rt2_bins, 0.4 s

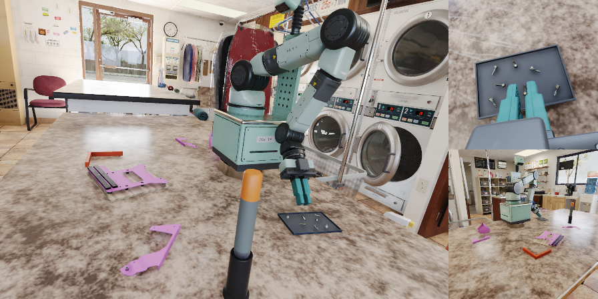R -5 359 51, 17 69 -70, 97 -23 1, 11. Camera 500 835 371, -42 -86 -28, -91 41 10

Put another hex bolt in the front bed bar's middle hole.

0 126 127 127 129 128 128 225
